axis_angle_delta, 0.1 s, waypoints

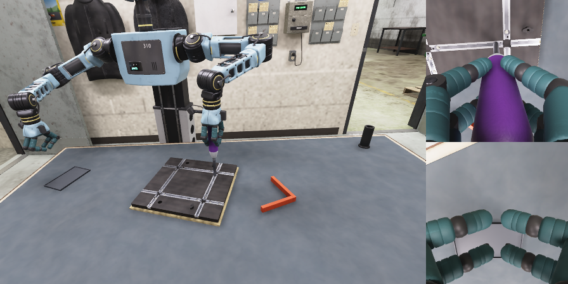R 445 -350 106, 0 0 -100, -100 8 0, 6, tips 19 -11 109, 19 11 109, -19 11 109, -19 -11 109. L 360 378 174, -3 -2 -100, -100 8 3, 7, tips 21 11 130, 19 -12 130, -19 -7 129, -19 10 129. Base. Camera 1052 589 548, -85 -26 -46, -27 96 -5

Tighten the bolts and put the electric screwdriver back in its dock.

right position: 0.0 -0.1 0.0; gripper: 0.6; thumb: 0.0 0.0 0.0; index: 0.0 0.0 0.0; middle: 0.0 0.0 0.0; ring: 0.0 0.0 0.0
left position: 0.0 0.1 -0.9; gripper: 0.0; thumb: -0.2 -1.2 -0.5; index: 0.0 2.1 -1.1; middle: 0.0 1.6 -0.9; ring: 0.0 -1.8 -0.9
base: 0.0 0.0 0.0
